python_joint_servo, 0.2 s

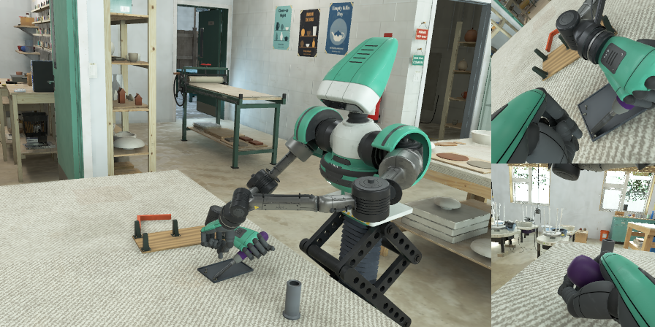R joints 45 17 -47 72 109 -81 -53, 403 53 49, -58 41 -71, 10 90 43, 0, tips 35 63 103, 20 35 71, 5 36 68, -9 33 63, -22 32 60. L joints 86 33 -86 72 108 -58 -50, 580 65 93, 0 1 -100, -16 99 1, 0, tips 21 -44 81, 17 -48 125, 6 -43 74, -10 -40 66, -22 -39 60. Torso joints 227. Base. Camera 1116 1149 686, -47 -85 -25, -88 47 5
right.servo_j([0.777, 0.303, -0.816, 1.248, 1.898, -1.407, -0.920])
right.gripper.move(0.000)
right.move_thumb(0.035, 0.063, 0.103)
right.move_index(0.020, 0.035, 0.071)
right.move_middle(0.005, 0.036, 0.068)
right.move_ring(-0.009, 0.033, 0.063)
right.move_little(-0.022, 0.032, 0.060)
left.servo_j([1.492, 0.570, -1.496, 1.257, 1.891, -1.009, -0.881])
left.gripper.move(0.000)
left.move_thumb(0.021, -0.044, 0.081)
left.move_index(0.017, -0.048, 0.125)
left.move_middle(0.006, -0.043, 0.074)
left.move_ring(-0.010, -0.040, 0.066)
left.move_little(-0.022, -0.039, 0.060)
torso.move(0.227)
base.move(0.000, 0.000, 0.000)

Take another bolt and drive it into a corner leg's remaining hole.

right.servo_j([0.705, 0.289, -0.753, 1.248, 1.957, -1.363, -0.984])
right.move_thumb(0.034, 0.065, 0.102)
right.move_index(0.021, 0.045, 0.054)
right.move_middle(0.006, 0.045, 0.056)
right.move_ring(-0.010, 0.045, 0.055)
right.move_little(-0.023, 0.043, 0.049)
left.move_index(0.017, -0.049, 0.125)
